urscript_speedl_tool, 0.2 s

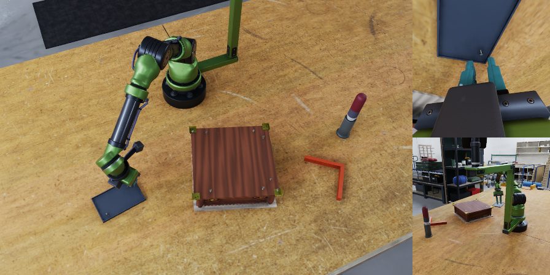R -238 1056 588, 4 96 28, -89 -9 45, 25. Camera 1097, 1 81 58, 100 -1 0

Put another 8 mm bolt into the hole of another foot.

speedl(in_tool([-0.004, 0.003, 0.018, 0.00, 0.00, 0.00]), a=5)
rq_move(223)
